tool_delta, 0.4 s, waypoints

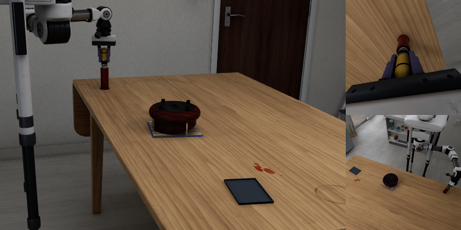R -323 441 2339, 0 100 1, -100 0 -3, 29. Base. Camera 1347, 1 29 96, 100 -3 0

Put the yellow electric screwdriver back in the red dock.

R501501501499501500516 B500500500
